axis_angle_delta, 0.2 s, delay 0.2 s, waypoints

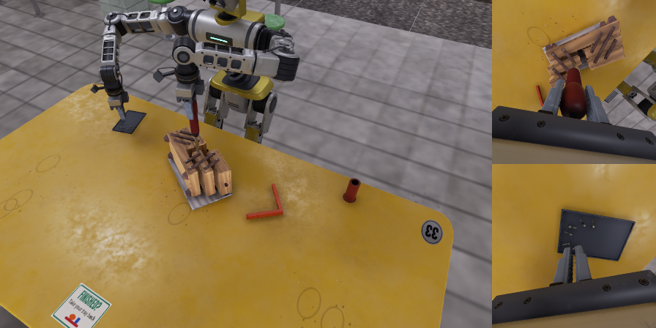R 373 -354 73, 0 0 -100, -81 -58 0, 6. L 470 112 335, 1 -1 -100, -94 -34 0, 34. Base. Camera 1148 668 1008, -60 -32 -73, -47 88 0

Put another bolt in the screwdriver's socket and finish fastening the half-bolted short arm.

right position: -0.4 1.0 0.3; rotation: 0.00 0.00 -1.00 26.1; gripper: 0.8
left position: 0.0 -0.1 -0.3; rotation: 0.81 -0.50 -0.33 0.2; gripper: 0.0
base: 0.0 0.0 0.0
